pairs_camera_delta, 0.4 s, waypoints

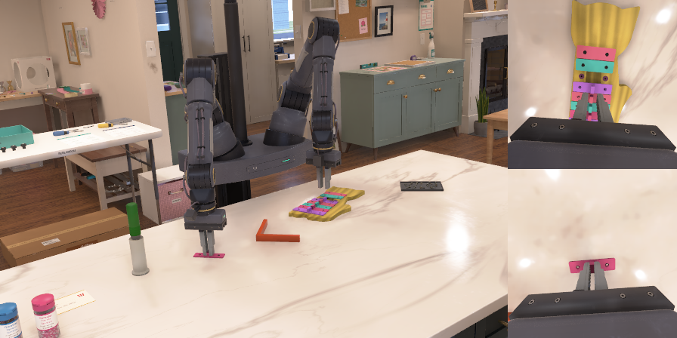R -130 234 1577, 7 96 29, -97 0 24, 7. L 241 54 1887, 6 96 28, 82 11 -56, 16. Base. Camera 1434, -7 -96 -28

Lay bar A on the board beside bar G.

R: position x=-1 y=-6 z=-2 grip=-7 | L: position x=+7 y=-4 z=+1 rotation rx=-0.1 ry=-3.3 rz=-1.0 grip=+40 | base forward=+0 left=+0 turn_left=+0.0
